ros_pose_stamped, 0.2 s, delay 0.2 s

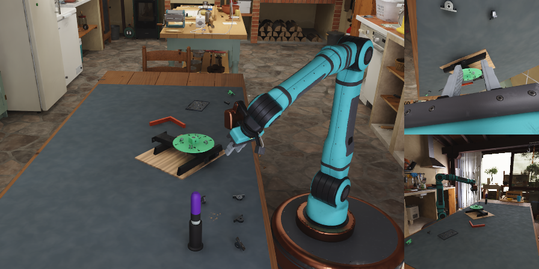R 500 317 208, 38 -41 -83, 75 66 2, 35. Base. Camera 525 1553 846, 6 -90 -43, -100 -7 1
pose: {position: {x: 0.5001, y: 0.3174, z: 0.2076}, orientation: {x: 0.399, y: 0.868, z: -0.113, w: 0.273}}
gripper: {position: 0.0351}
base: {forward: 0.0000, left: 0.0000, turn_left: 0.000}

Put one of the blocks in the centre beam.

pose: {position: {x: 0.4725, y: 0.3255, z: 0.1084}, orientation: {x: 0.519, y: 0.750, z: -0.225, w: 0.343}}
